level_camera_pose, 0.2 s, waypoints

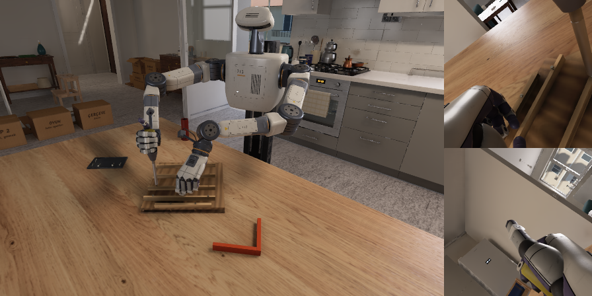R -188 323 757, 78 -23 -58, -63 -24 -74, 0, tips 68 94 79, 22 47 86, 5 43 83, -11 41 80, -29 46 76. L -109 520 734, 0 100 0, 50 0 86, 3, tips 17 -34 107, 18 -60 108, 7 -43 74, -10 -40 66, -22 -39 59. Base. Camera 564, 1 43 90, 100 -1 0
R453581439578477442437476426000t500500500i500500500m500500500r500500500l500500500 L473630433500600500550500586003t500500500i500500500m500500500r500500500l500500500 B500500500

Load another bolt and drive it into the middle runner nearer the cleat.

R453581439578477442438476426000t497501501i500498496m500500495r500501495l500499498
